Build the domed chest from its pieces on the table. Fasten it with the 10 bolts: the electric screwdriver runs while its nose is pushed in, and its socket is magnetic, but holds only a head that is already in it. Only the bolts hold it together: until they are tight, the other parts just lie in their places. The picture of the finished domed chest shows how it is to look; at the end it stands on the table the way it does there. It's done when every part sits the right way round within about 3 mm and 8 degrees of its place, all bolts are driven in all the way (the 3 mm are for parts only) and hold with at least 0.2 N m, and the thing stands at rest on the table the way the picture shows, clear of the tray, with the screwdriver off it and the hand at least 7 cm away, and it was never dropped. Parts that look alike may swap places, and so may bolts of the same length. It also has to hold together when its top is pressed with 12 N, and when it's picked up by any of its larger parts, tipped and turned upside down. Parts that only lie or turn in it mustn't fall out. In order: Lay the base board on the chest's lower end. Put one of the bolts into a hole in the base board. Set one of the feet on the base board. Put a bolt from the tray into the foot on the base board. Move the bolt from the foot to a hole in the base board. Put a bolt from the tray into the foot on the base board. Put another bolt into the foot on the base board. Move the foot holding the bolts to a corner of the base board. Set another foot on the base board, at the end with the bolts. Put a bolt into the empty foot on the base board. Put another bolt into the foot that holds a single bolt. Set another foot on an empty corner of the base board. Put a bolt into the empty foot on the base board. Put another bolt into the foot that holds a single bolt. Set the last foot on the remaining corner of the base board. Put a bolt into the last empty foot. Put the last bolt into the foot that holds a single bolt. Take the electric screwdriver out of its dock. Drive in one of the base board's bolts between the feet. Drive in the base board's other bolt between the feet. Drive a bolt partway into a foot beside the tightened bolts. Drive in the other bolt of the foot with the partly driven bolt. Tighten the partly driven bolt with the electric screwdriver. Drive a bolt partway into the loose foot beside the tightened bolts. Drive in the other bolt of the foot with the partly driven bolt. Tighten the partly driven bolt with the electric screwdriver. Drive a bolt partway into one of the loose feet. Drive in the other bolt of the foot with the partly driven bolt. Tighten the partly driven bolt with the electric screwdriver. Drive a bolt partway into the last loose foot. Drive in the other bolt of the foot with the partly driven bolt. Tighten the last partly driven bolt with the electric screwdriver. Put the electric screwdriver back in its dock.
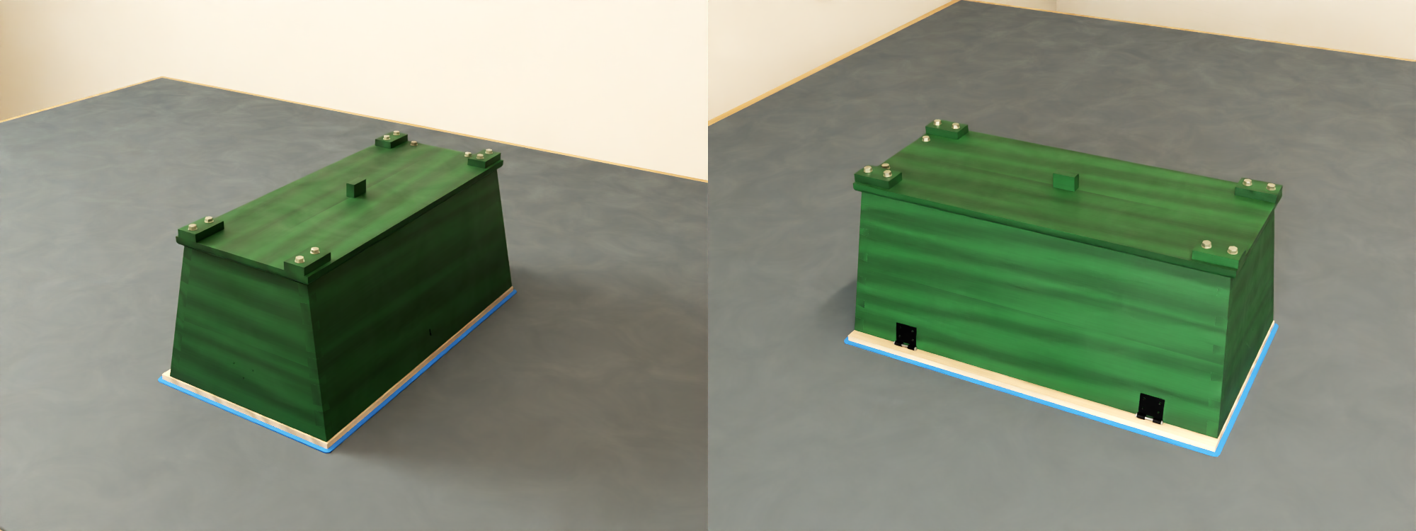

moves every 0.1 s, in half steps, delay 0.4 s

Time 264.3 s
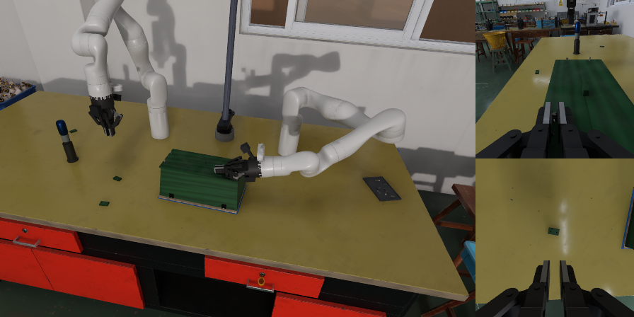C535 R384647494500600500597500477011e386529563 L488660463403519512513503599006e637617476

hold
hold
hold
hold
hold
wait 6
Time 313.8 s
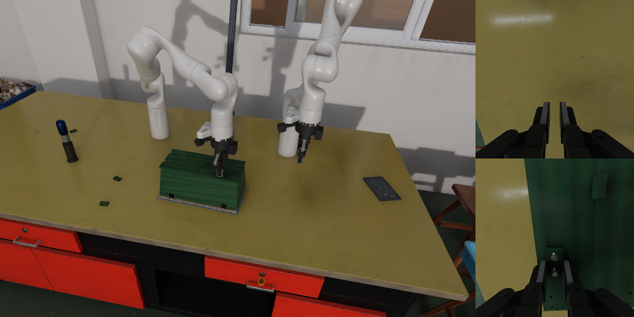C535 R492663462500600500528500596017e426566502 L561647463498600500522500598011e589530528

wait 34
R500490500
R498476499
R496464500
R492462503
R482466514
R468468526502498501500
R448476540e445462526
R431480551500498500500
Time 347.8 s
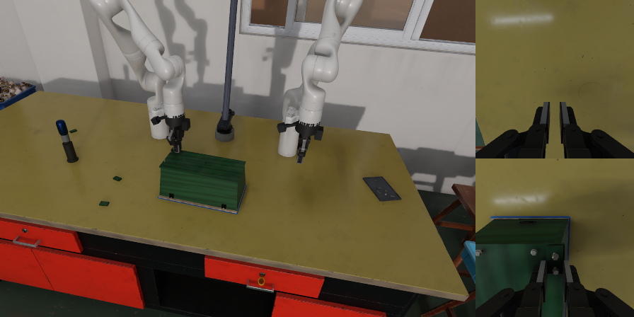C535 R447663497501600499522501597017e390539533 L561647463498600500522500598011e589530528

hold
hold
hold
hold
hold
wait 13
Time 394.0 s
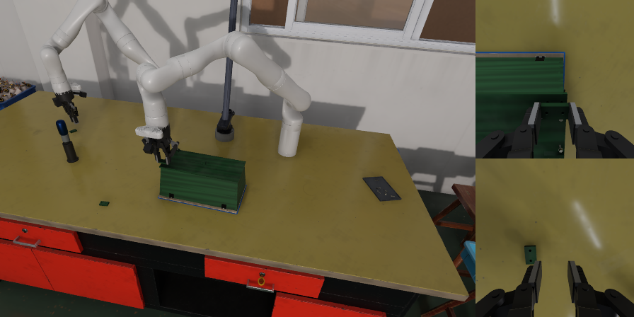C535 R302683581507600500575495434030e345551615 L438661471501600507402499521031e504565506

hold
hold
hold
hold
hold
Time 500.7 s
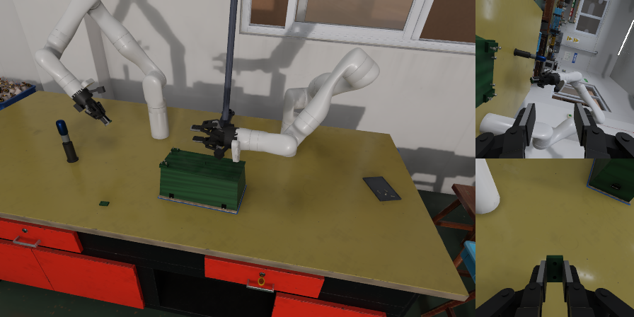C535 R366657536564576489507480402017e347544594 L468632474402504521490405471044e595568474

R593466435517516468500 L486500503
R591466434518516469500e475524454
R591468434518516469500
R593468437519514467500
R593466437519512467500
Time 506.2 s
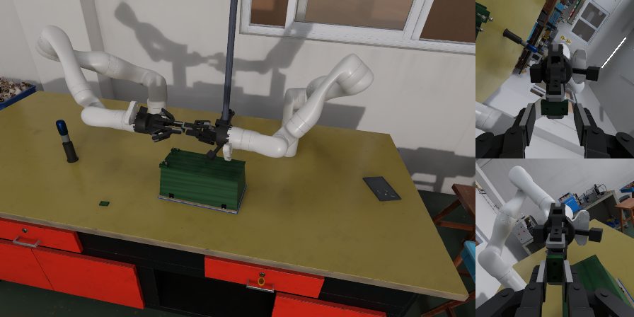C535 R455629479598500482485552416017e333576532 L460630477403498523490415448044e590572470

L500500500500500500460
L500500500500500500460
L500500500500500500490
L500500500500500500490
L500500500500500500490
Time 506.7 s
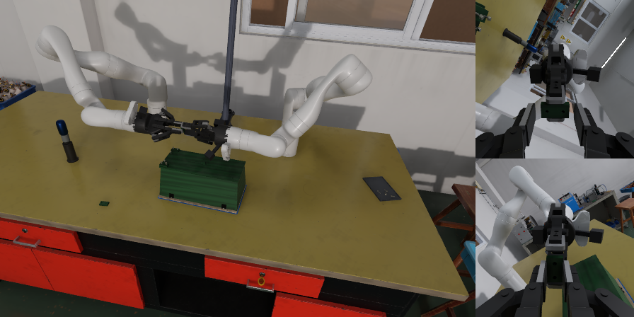C535 R455629479598500482485552416017e333576532 L459630477403498523490415448031e589572470

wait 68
R500498500500500500515
R500498500500500500513
hold
hold
R489502500 L511500498
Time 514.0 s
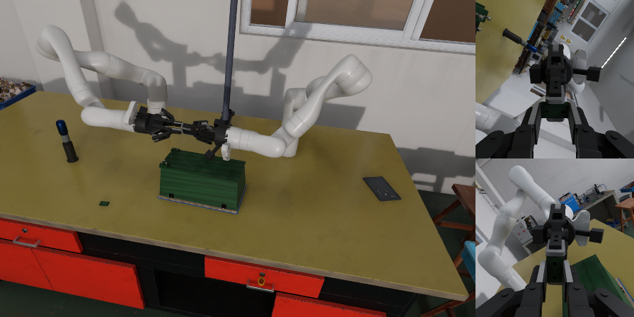C535 R455629479598500482485552416017e333576532 L459630477403498523490415448031e589572470

R473502505 L532500495
R451510500498500510500 L554506493494500493500
R436520493494498526500 L571516499485504484500
R426536480489498541500 L581530505472508466500
R420554469486494554500 L588540510462512449500
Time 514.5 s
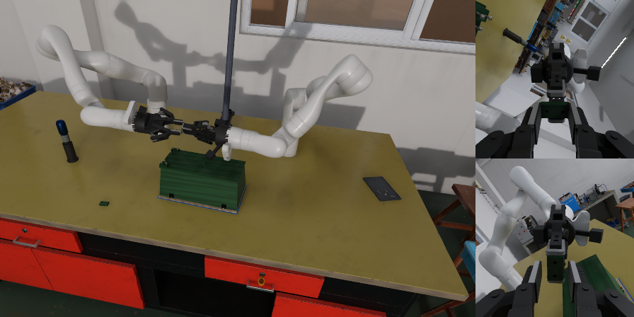C535 R454629479598500482485552416030e333576533 L461630477403498522490415448031e589572470

R415564463487492561500 L585544513457516439500
R415564463488490564500 L579544511459516435500
R417566464488488564500 L567542510462516436500
R419566465489484562500e565462482 L560538506466514438500
R419570465492484561500 L552534505470514439500
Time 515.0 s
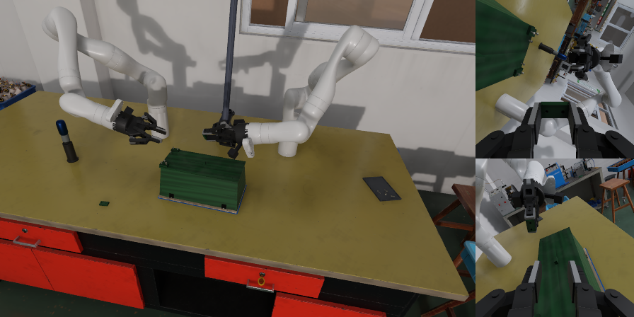C535 R436638475594529483473538412030e339562541 L481637478407529524464412468031e594554486

R420574463492484561500 L545530504473514442500
R422574464494480562500 L540526502473512447500
R417574464496480561500 L536524501476512450500e439480554
R417574464499478559500 L533522502478512451500e435486546
R421576466501478558500 L532520501480512452500e434492537
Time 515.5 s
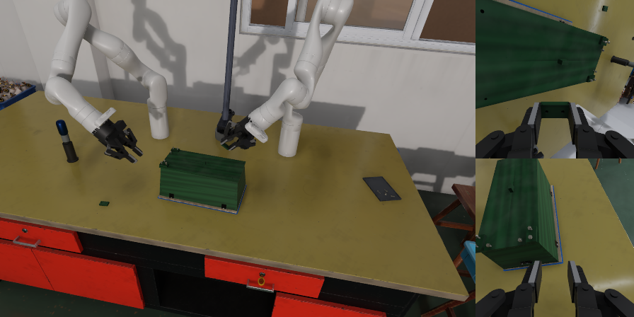C535 R415656466568572488470513406030e356550538 L497647480439577519421439499031e578533514

R427576466502478556500 L530520501481510454500
R431572467503478553500 L527524502484510458500e447502514
R444564472503482544500 L523528502486508465500
R465550485501488530500 L513532501491506477500
R483534494500494517500 L504528501495502490500
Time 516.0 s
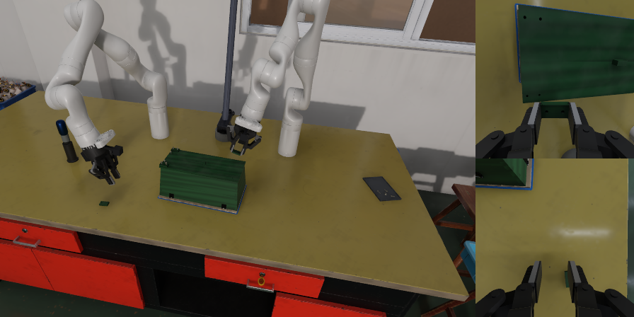C535 R394675458527596496485500401030e371550525 L507654481478597507404477516031e563528527

R496516499 L499518502
hold
L500500500
hold
hold
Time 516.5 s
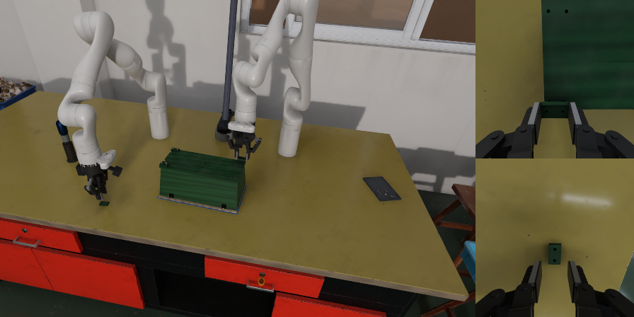C535 R383689453501600500496500400030e384556512 L511661481499600499402499521031e553530527

hold
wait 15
L498500499508500497500
L498500499515500495500
L498502499514500497500
hold
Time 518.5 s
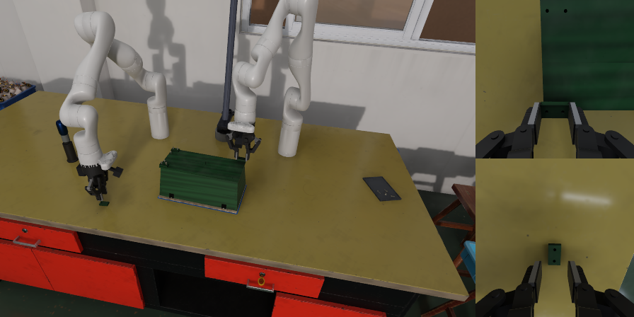C535 R384689453500600499497499400030e384556512 L511661481499600499402499521031e553530527

hold
hold
hold
hold
hold
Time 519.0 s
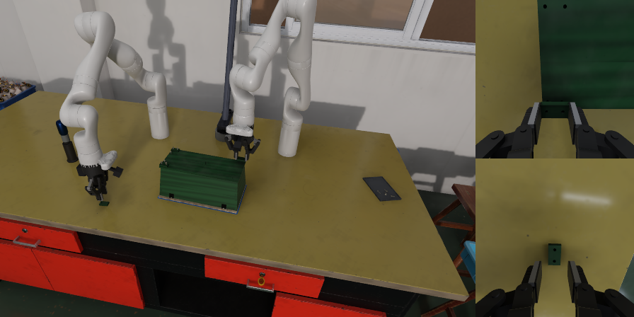C535 R384689453500600499497499400030e384556512 L511661481501600507402499521031e551532522

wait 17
L500506500
L500510500
L500512500
L500510500
L500510500
L500508500
L500504500
L500504500
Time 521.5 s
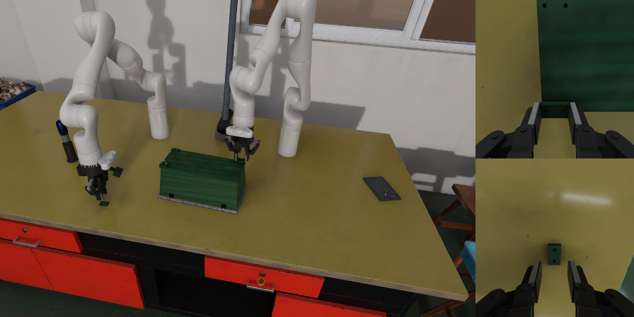C535 R384689453500600499497499400030e384556512 L511663481501600507402499521031e550532521

hold
hold
hold
hold
hold
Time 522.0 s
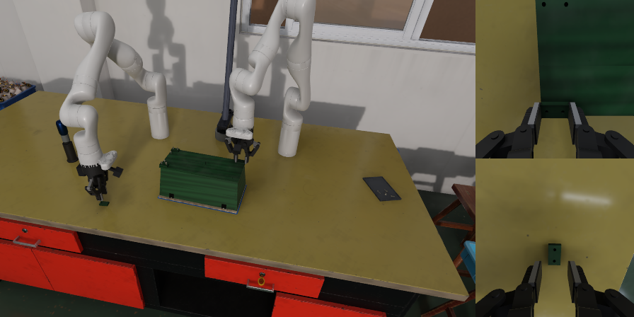C535 R384689453500600499497499400030e384556512 L511664481501600507402500521031e550532521

hold
hold
hold
hold
hold
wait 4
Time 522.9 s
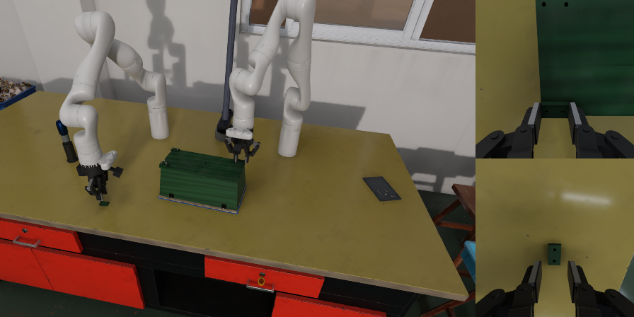C535 R384689453500600499497499400030e384556512 L511664481501600507402500521031e550532521

hold
hold
hold
hold
hold
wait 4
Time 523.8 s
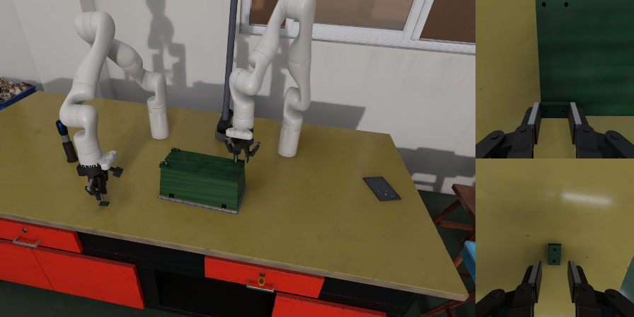C535 R384689453500600499497499400030e384556512 L511664481501600507402500521031e550532521

hold
hold
hold
hold
hold
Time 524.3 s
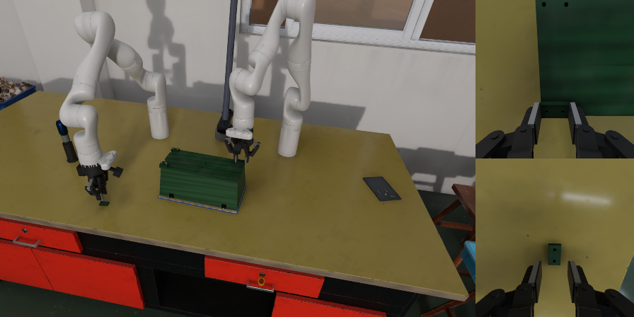C535 R384689453500600499497499400030e384556512 L511664481501600507402500521031e550532521

hold
hold
hold
hold
hold
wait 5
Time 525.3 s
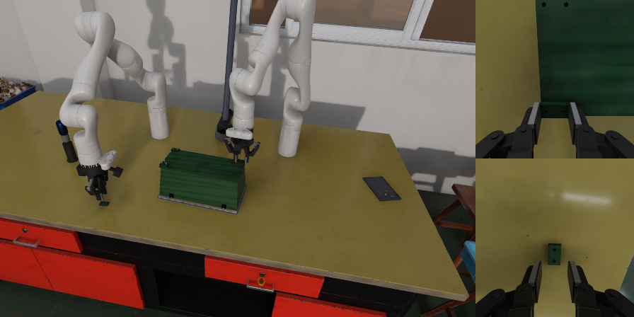C535 R384689453500600499497499400030e384556512 L511664481501600507402500521031e550532521

hold
hold
hold
hold
hold
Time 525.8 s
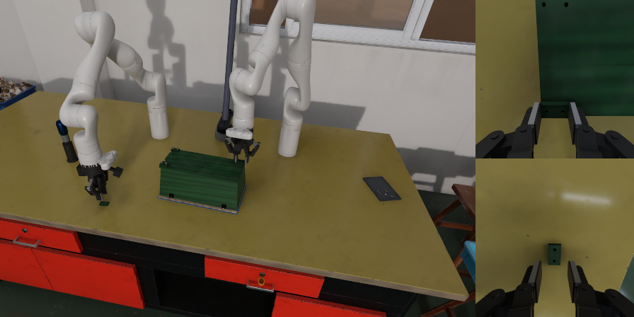C535 R384689453500600499497499400030e384556512 L511664481501600507402500521031e550532521

hold
hold
hold
hold
hold
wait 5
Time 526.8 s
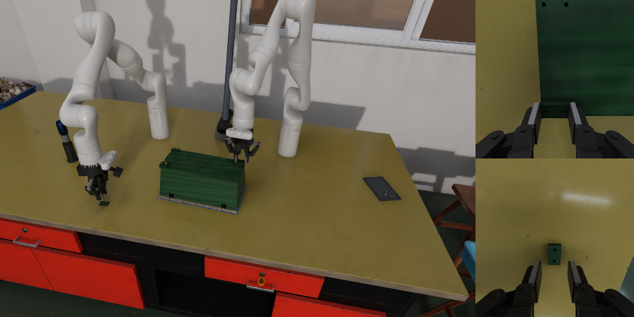C535 R384689453500600499497499400030e384556512 L511664481501600507402500521031e550532521

hold
hold
hold
hold
hold
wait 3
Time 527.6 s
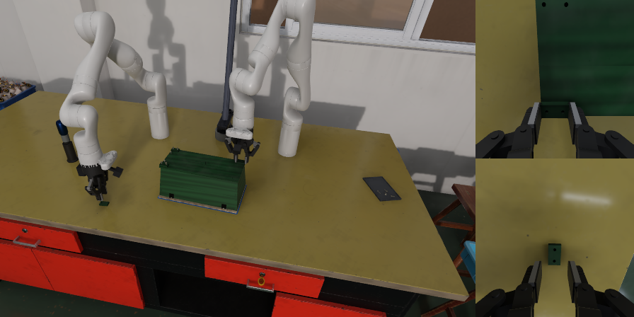C535 R384689453500600499497499400030e384556512 L511664481501600507402500521031e550532521

hold
hold
hold
hold
hold
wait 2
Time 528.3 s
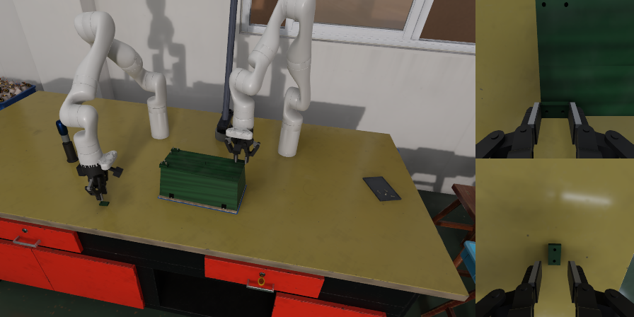C535 R384689453500600499497499400030e384556512 L511664481501600507402500521031e550532521

hold
hold
hold
hold
hold
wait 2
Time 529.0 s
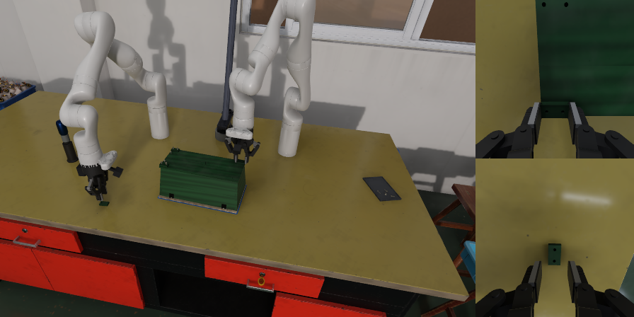C535 R384689453500600499497499400030e384556512 L511664481501600507402500521031e550532521

hold
hold
hold
hold
hold
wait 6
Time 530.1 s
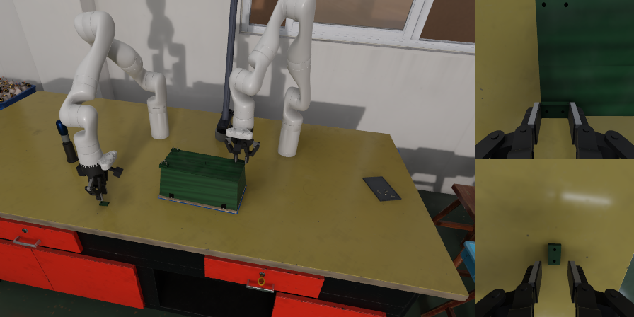C535 R384689453500600499497499400030e384556512 L511664481501600507402500521031e550532521

hold
hold
hold
hold
hold
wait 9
